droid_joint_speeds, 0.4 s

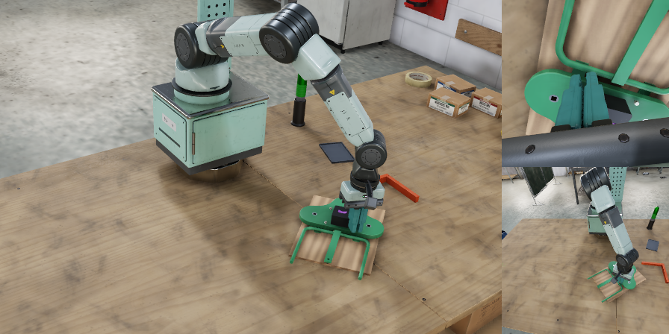R joints 2 63 27 93 -42 36 -109, 489 123 804, -3 0 -100, -39 -92 1, 6. Camera 1353 -860 1736, -68 51 -52, 57 82 5

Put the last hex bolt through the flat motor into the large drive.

[-0.01, 0.02, -0.01, -0.02, -0.01, -0.01, 0.00, 0.99]
